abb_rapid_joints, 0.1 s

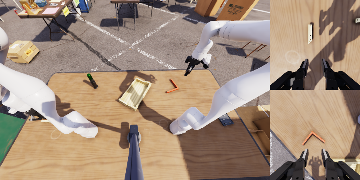R joints -58 20 -57 101 18 69 53, 421 -427 1021, 0 0 -100, -84 54 0, 36. L joints -36 25 47 124 -27 42 13, 166 646 883, 0 -1 -100, 100 -4 0, 36. Camera -90 -2 1573, 54 -2 -84, -3 -100 0
T_ROB_R: MoveAbsJ [-57.9,20.4,-56.8,100.9,18.1,68.6,53.5], vmax, fine, tool0;
T_ROB_R: g_MoveTo 36.4;
T_ROB_L: MoveAbsJ [-36.1,24.6,47.0,123.8,-26.8,42.5,12.9], vmax, fine, tool0;
T_ROB_L: g_MoveTo 36.4;

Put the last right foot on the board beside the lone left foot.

T_ROB_R: MoveAbsJ [-57.8,20.4,-56.7,100.9,18.2,68.6,53.4], vmax, fine, tool0;
T_ROB_L: MoveAbsJ [-42.1,28.7,45.1,119.6,-29.9,43.1,16.4], vmax, fine, tool0;
